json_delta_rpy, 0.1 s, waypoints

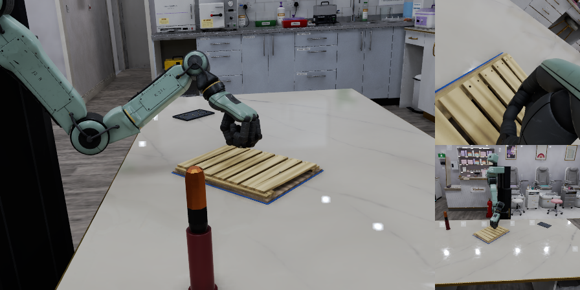R 348 539 52, 6 -6 -100, 86 50 2, 0, tips 22 48 128, 25 63 130, 8 53 80, -13 50 71. Base. Camera 1287 -96 445, -82 48 -32, 52 85 -5

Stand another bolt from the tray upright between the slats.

{"arm": {"position": {"x": 90.3, "y": -20.5, "z": -4.6}, "rotation": {"roll": -1.4, "pitch": -1.3, "yaw": -11.7}, "thumb": {"thumb_x": 0.7, "thumb_y": 3.0, "thumb_z": -1.9}, "index": {"index_x": 0.7, "index_y": -1.7, "index_z": -0.5}, "middle": {"middle_x": 0.0, "middle_y": 0.0, "middle_z": -0.1}, "ring": {"ring_x": 0.0, "ring_y": 0.0, "ring_z": -0.1}}, "base": {"forward": 0.7, "left": 0.0, "turn_left": 0.0}}
